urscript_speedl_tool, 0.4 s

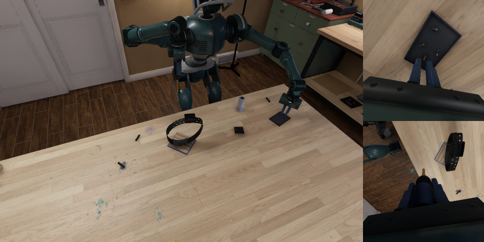R -16 559 878, 0 100 0, 20 0 -98, 38. L 639 900 934, 0 100 1, -83 -1 56, 13. Base. Camera 1691, 0 72 69, 100 0 0

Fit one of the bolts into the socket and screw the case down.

speedl(in_tool([0.000, 0.000, 0.000, 0.00, 0.00, 0.00]), a=5) # right
rq_move(191) # right
speedl(in_tool([0.002, 0.003, 0.024, 0.00, 0.00, 0.00]), a=5) # left
rq_move(226) # left
set_base([0.000, 0.000, 0.000])
